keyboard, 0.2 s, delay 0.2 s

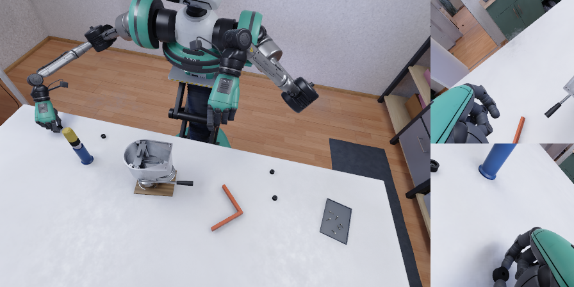R -667 845 694, 0 100 0, 30 0 -95, 7, tips 18 31 106, 18 61 108, 6 45 63, -10 43 56, -22 42 51. L 25 496 455, -4 100 -2, 23 3 97, 28, tips 17 -17 107, 17 -75 108, 6 -44 74, -10 -40 66, -21 -39 60. Base. Camera 851, 4 80 60, 100 -5 0

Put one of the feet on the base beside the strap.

R> d3 r9 x7 L> a6 r1 k1 e1 j2 x20 thumb 2 -12 -3 index 2 12 -4 middle 0 0 -1 ring 0 0 -1 little 1 0 -3
